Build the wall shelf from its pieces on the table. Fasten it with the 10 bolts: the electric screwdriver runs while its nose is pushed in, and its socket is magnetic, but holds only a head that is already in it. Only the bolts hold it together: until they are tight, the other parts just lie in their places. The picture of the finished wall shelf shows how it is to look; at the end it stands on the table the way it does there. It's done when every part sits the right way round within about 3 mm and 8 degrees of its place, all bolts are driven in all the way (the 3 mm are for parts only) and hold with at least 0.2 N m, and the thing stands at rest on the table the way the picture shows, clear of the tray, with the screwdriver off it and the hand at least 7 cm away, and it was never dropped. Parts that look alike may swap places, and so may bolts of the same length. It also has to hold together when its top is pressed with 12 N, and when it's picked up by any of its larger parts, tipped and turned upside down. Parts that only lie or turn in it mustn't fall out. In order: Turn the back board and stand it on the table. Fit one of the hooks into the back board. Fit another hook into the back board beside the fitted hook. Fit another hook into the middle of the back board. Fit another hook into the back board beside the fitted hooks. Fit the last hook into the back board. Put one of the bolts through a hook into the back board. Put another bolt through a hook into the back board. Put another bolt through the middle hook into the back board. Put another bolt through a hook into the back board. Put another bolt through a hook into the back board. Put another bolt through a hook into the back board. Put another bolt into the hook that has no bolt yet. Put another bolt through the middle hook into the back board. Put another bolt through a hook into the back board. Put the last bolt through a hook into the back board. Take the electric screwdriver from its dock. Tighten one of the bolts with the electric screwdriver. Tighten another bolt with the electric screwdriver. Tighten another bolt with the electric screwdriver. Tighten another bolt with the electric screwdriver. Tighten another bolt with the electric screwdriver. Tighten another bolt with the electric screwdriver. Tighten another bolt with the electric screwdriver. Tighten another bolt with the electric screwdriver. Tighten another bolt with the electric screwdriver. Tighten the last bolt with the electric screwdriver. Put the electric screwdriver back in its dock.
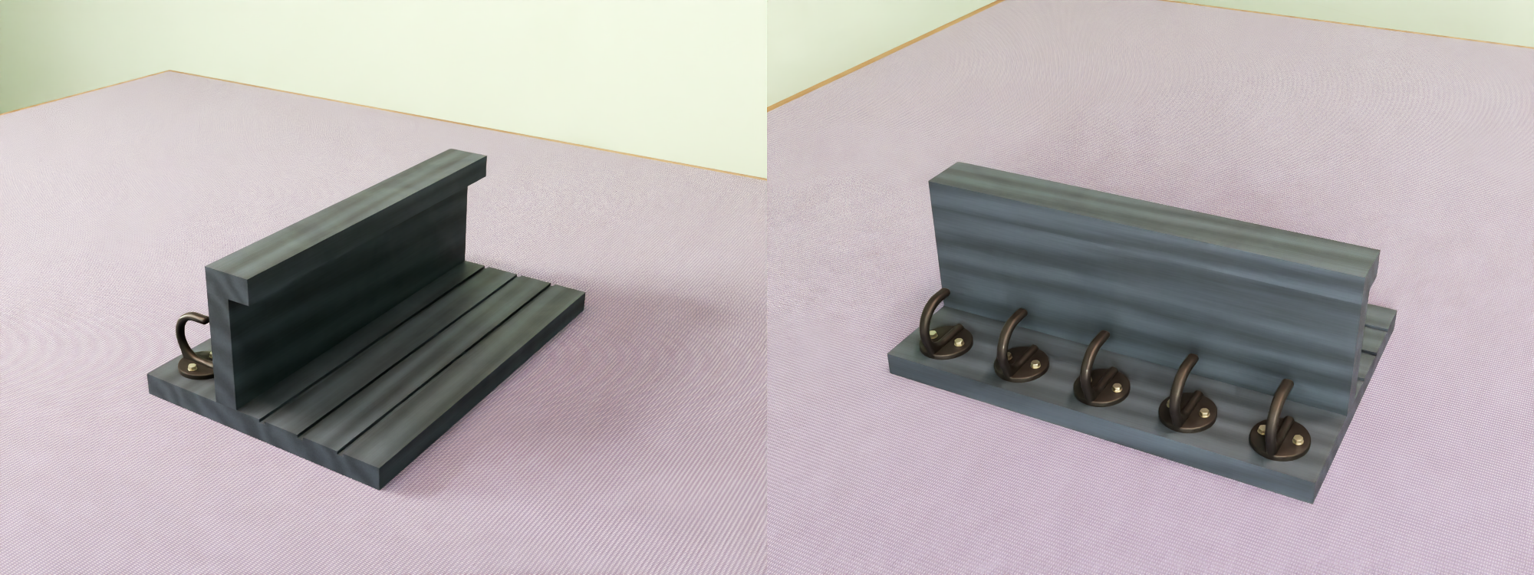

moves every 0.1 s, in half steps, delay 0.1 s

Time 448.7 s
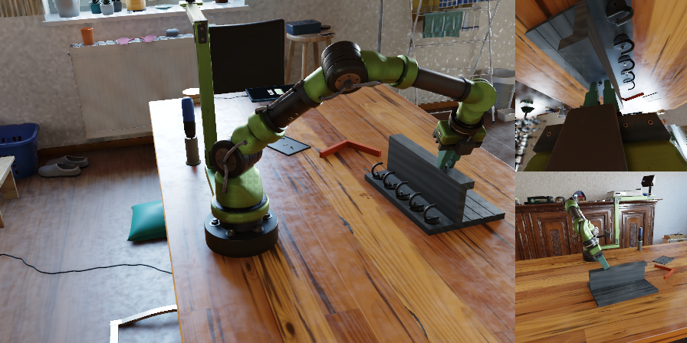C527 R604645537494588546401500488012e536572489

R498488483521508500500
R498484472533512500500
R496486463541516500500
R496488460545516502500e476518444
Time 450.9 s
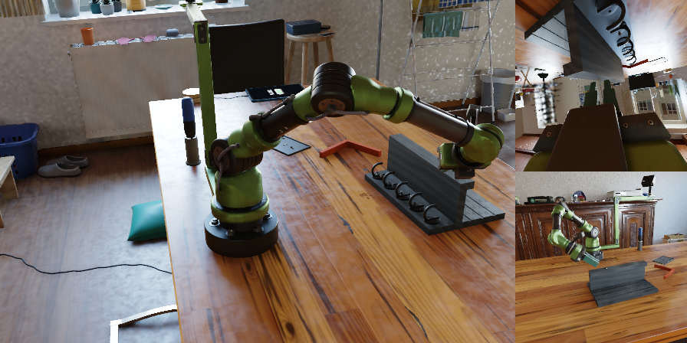C527 R602641526504559581400500505012e529577472

R507502534500508500500e503478530
R508502541500512500500
R508504539500510500500e504482529
R507506529500508500500
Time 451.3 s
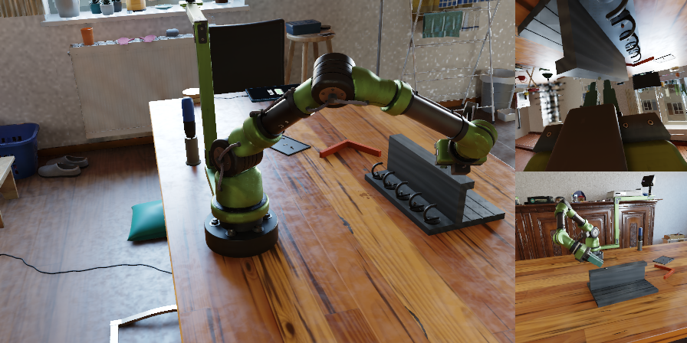C527 R604641532508559580401500511012e529573477

R504510516
R501512504
R501510501
R501508501
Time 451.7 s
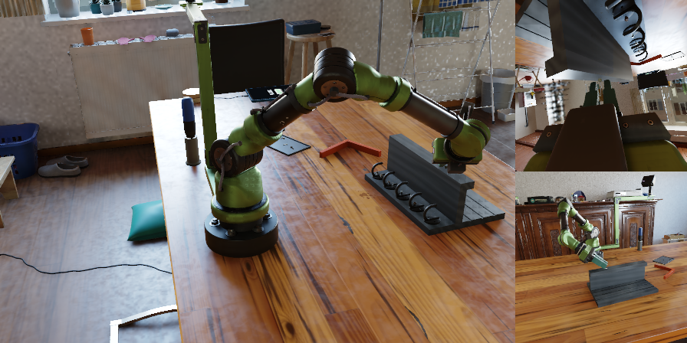C527 R605643536511559580401500514012e530572480

hold
hold
R499502499500500500487
hold
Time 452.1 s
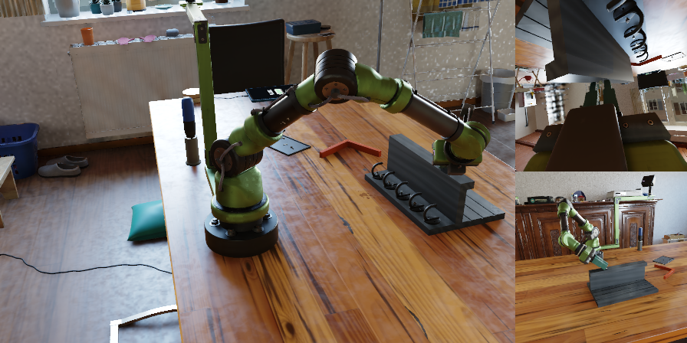C527 R605644536511559580401500514012e531573479

hold
hold
hold
hold
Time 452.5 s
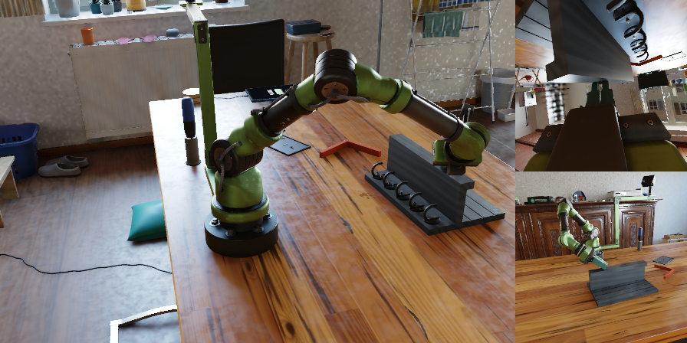C527 R605644536512558580401500514006e531573479

R500502500
hold
hold
hold
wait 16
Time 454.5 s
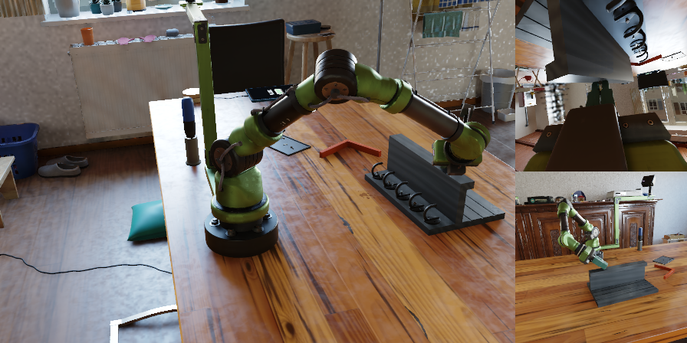C527 R605644536511558580401500514006e531573479

R500500500
R500494500499500499500
R500488500496500498500
R494478497487498495500
R486474491478494491500
R477486486462490486500
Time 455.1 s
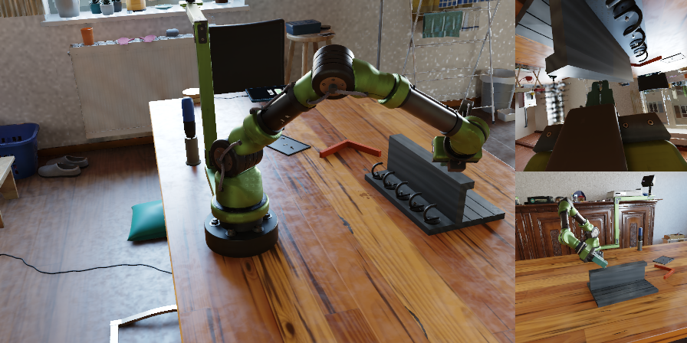C527 R604642536512562578401502514006e529570481

R470502482447486481500
R464520479434482479500
R463534477430478480500
R466544477427474483500
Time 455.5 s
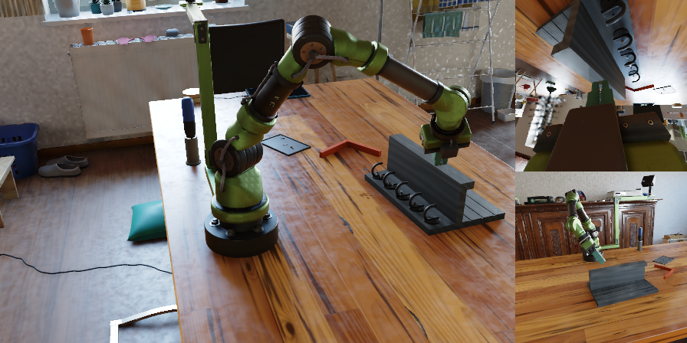C527 R598642532515584553402518500006e520558493

R470550479427474485500
R475554482428474490500
R482558484432474494500
R491558487441478497500
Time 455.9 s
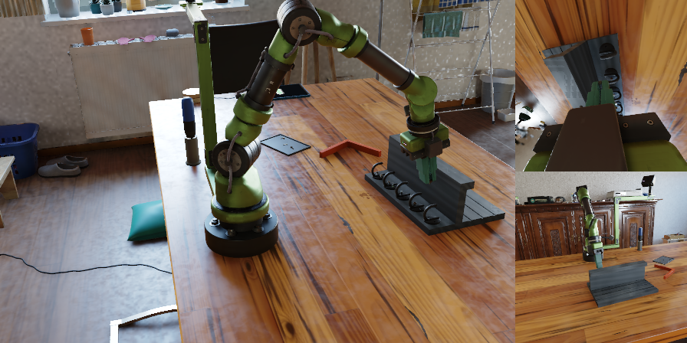C527 R592652527520598507407521470006e517553508

R498556491453484499500
R503552492472490499500
R506546489486494499500e533522513
R506536489
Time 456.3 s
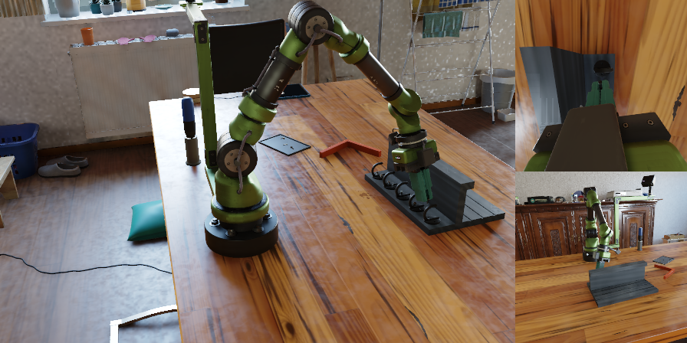C527 R591664525523594476412509453006e524557519

R506526492
R503514494
hold
R500500500
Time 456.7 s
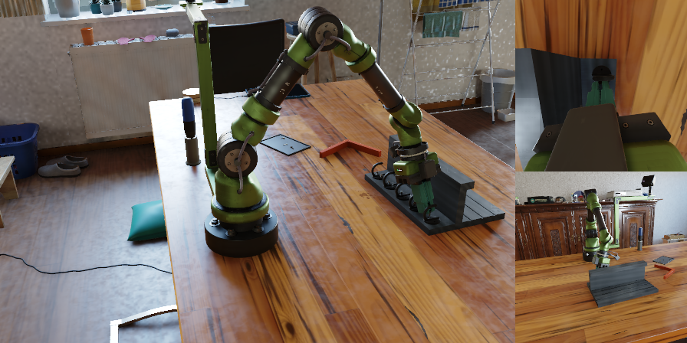C527 R592670523523594474413508452006e528560519

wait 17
R499504501
hold
R499506499
hold
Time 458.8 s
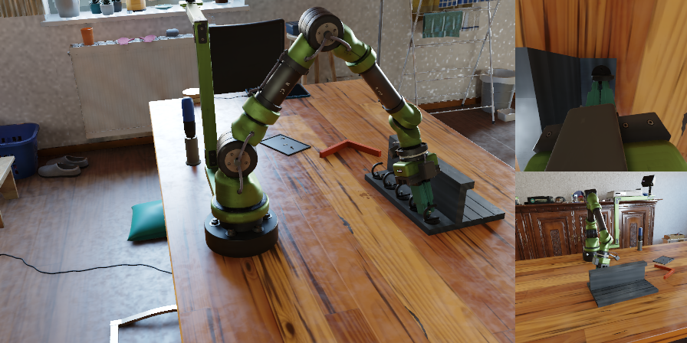C527 R592670523523594474413508452006e528560519

hold
R500502500
hold
hold
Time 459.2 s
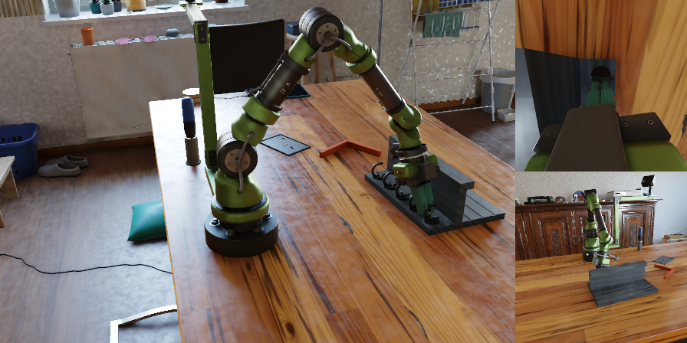C527 R592671523523594474413508452006e529560519

R501500501
hold
R499502501
hold
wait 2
